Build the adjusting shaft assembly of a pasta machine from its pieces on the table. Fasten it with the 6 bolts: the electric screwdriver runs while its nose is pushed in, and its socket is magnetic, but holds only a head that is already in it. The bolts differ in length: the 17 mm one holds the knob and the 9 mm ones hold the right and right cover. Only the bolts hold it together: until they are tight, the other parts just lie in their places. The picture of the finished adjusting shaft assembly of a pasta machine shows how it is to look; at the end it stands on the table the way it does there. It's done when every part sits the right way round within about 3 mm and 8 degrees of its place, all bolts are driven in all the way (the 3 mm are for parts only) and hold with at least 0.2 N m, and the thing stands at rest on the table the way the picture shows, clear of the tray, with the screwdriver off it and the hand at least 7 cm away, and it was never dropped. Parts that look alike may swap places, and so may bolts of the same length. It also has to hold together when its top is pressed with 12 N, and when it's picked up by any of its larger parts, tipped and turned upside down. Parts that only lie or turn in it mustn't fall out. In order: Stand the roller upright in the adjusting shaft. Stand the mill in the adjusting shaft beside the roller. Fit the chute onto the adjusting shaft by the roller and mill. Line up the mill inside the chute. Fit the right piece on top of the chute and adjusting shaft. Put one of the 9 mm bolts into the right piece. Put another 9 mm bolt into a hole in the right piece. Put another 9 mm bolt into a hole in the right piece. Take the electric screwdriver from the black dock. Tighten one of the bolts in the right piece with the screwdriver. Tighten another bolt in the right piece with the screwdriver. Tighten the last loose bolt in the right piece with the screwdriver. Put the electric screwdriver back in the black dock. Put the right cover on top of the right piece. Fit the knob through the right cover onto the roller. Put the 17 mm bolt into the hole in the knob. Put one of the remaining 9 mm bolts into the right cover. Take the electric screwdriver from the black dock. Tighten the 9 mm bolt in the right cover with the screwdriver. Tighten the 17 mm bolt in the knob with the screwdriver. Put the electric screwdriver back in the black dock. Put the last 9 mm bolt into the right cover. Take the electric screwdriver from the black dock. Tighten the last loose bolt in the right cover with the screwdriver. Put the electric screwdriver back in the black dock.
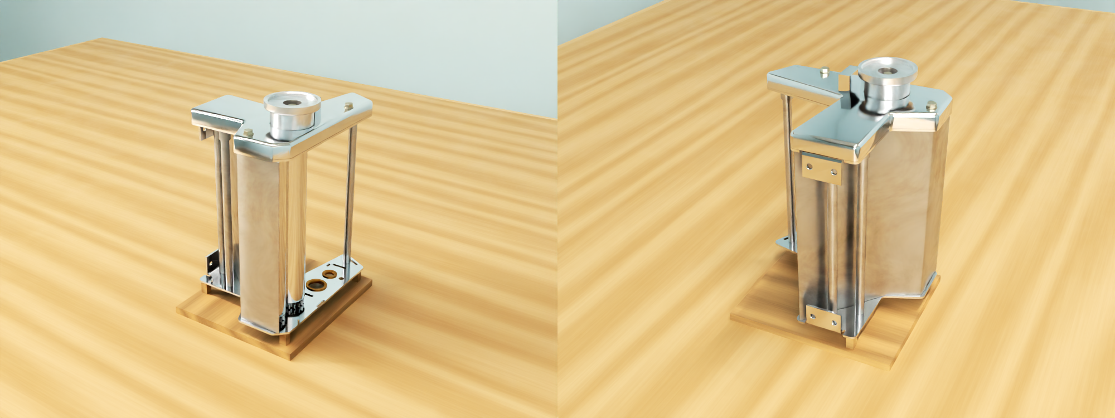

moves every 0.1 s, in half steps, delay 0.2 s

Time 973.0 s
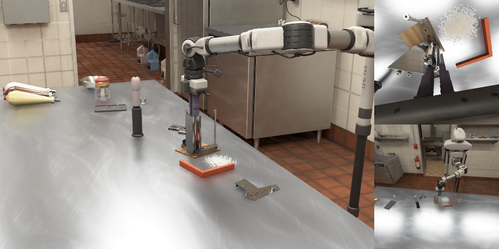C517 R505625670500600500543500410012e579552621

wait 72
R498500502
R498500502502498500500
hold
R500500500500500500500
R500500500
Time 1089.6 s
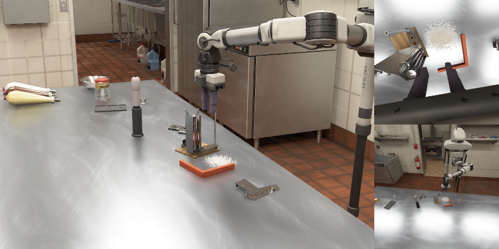C517 R518618655500600502557502418034e592543607

R549534412506444498514
R549536412508440498500
R549536412508438500515
R547534414506438500500
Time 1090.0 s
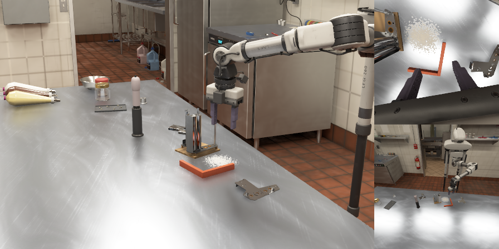C517 R529626636498600506585505448061e607544595

R547532414506440500514
R547534416506442500500
R547534412506446500512
R545534410506448500500
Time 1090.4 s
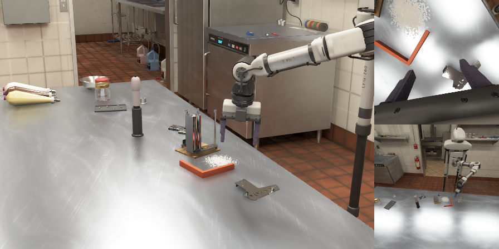C517 R540633617494599510599507492089e623546586

R545534412506454500507
R545532418506462500500
R538528433504472500500
R526520453502482498500
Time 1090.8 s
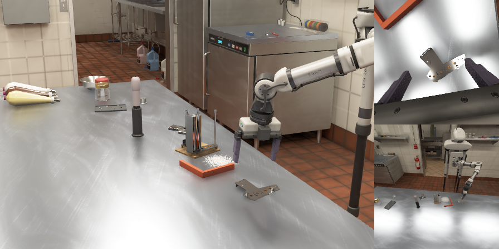C517 R550640599490599512596506528108e637549581

R515510471500492498500
R506504488
hold
hold
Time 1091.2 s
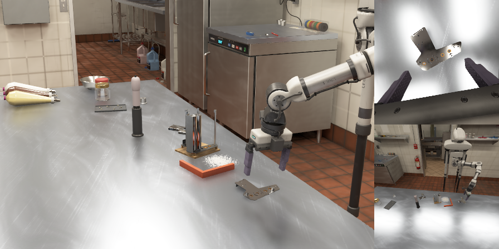C517 R555644589490599512592505540108e644551580

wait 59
R500502500
R498512500500498500500
R494526500500496500500e496522498
R492536500
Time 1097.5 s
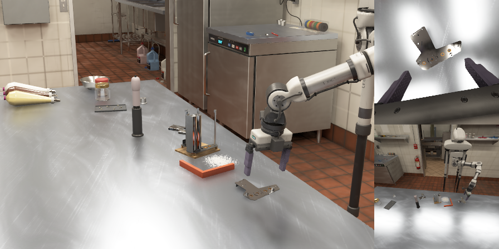C517 R555644589490599512592505539108e644551580

R494540500500496500500
R494538502
R496536502
R494530502498498500500
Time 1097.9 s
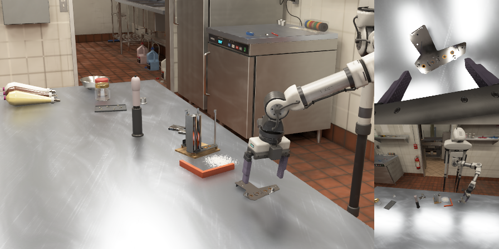C517 R553651589490599512591505542108e642556580

R494526502
R496522502500500500500
R498520500
R500512500
